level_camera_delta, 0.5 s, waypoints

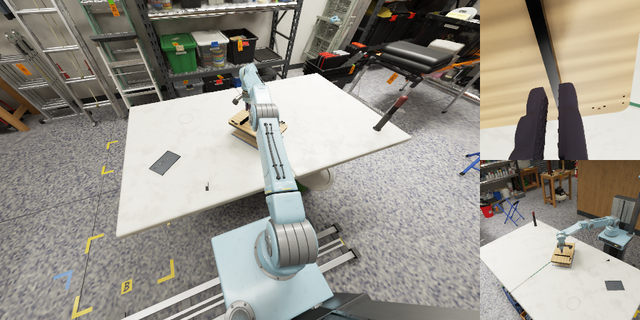R 46 549 817, 1 100 1, -79 0 61, 11. Base. Camera 708, 0 78 62, 100 0 0

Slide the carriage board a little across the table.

R503549499499505501500 B500500500
